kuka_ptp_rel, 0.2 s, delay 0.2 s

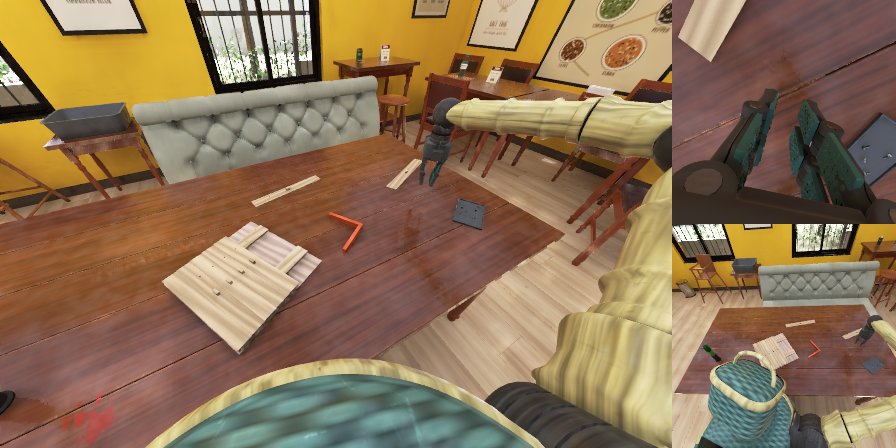R joints 127 56 44 87 -69 -78 -133, 785 -502 86, -1 1 -100, -44 -90 0, 24. Torso joints 456. Base. Camera 131 -17 549, 71 -14 -69, -20 -98 0

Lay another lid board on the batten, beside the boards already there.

PTP_REL {A1 -4.49, A2 -4.63, A3 1.67, A4 -9.48, A5 2.29, A6 -0.56, A7 1.13}
SET_torso({t1 2.3})
